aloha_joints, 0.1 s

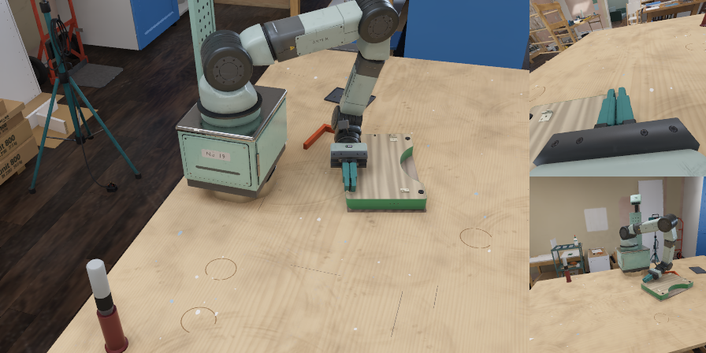R joints -29 73 12 119 -76 80 15, 309 -14 822, 27 -91 -31, -96 -28 0, 6. Camera 557 -1236 1749, -30 76 -58, 94 34 -5
[-0.501, 1.282, 0.216, 2.079, -1.335, 1.404, 0.263, 0.07]

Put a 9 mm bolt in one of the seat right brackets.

[-0.503, 1.285, 0.217, 2.074, -1.332, 1.405, 0.262, 0.23]
